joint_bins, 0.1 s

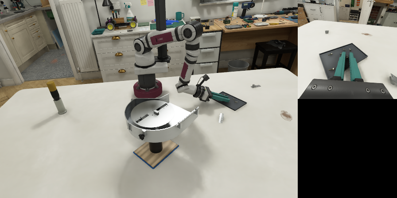R joints -48 65 130 114 96 -39, 166 406 21, 3 93 -37, 100 -3 0, 12. Camera 993 50 613, -83 -4 -56, 1 100 -9

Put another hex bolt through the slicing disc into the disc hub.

128 129 127 128 128 128 38
